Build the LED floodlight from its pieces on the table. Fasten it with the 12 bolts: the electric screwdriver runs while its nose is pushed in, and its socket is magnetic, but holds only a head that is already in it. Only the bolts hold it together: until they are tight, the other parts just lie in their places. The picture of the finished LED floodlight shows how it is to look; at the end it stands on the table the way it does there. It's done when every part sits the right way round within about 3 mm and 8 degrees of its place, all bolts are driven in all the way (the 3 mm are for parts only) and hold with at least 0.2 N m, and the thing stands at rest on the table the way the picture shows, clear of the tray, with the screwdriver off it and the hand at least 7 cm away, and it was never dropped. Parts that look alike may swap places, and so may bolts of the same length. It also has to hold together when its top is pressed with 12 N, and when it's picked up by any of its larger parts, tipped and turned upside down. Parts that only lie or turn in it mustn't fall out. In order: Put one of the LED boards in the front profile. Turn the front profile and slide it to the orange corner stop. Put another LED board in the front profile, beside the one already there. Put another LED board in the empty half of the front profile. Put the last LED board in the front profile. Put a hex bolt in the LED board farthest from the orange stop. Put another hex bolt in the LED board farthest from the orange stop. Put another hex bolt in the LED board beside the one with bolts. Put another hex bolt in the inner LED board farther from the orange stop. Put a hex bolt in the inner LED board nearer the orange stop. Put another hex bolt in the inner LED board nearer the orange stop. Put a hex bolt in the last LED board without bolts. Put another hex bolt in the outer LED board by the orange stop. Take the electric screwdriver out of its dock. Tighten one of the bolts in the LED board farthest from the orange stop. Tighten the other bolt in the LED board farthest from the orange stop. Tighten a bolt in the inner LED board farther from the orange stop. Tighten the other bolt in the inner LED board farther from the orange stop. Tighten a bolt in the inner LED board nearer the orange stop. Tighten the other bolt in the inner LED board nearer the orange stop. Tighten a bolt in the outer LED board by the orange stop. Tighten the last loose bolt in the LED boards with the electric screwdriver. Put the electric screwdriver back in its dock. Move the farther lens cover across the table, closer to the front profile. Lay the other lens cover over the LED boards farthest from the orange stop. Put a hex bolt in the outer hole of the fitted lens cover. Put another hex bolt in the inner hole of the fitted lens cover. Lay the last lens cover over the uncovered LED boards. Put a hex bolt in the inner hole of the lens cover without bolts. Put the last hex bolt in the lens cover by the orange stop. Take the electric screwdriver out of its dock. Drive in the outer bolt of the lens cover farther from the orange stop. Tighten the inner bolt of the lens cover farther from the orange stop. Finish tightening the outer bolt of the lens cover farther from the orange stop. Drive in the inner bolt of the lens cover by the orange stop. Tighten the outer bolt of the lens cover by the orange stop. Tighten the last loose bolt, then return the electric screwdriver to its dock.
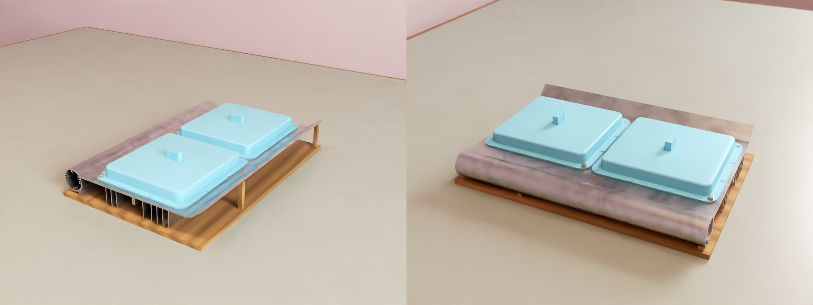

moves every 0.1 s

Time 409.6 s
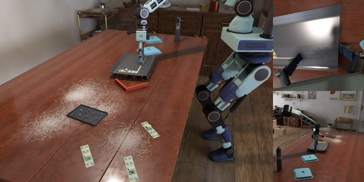C529 R507633584498599484511516598138e580524626

hold
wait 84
R498498500
R499489502
R499477505
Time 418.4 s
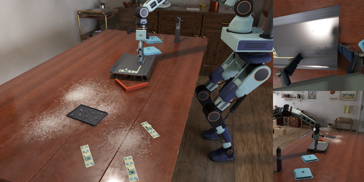C529 R506632584498599484510516598137e580523626

R499462508e509483507
R504458505500498500500
R514462495501496500500
R526470484502493500500
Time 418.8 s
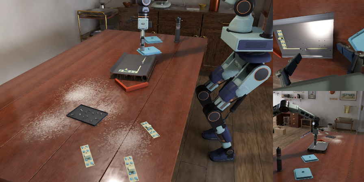C529 R510614584497599485505515599137e586513628

R534479477502491501500
R539487475502489501460e516475498
R539491474502489500460
R539492474502489500460
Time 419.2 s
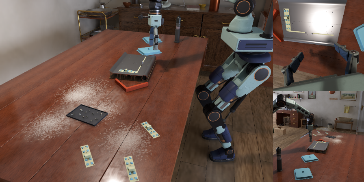C529 R526608572497599488489512599116e593501626

R540495474502488500460
R541497474502488500460e511484492
R542498473502488500460
R542499473502488500460
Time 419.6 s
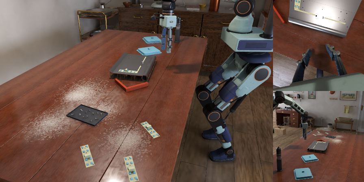C529 R544607560498600491471508595057e598493621

R541501471502488500460
R539502472502488500468e504491485
R541503472502488500500
R542505473502488500500
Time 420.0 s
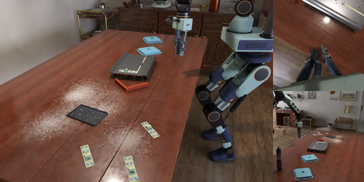C529 R562608547498600494454504589018e601487613

R542507473502488500500
R540509473502488499500e497499480
R539511474502488499500
R538513475502489500500
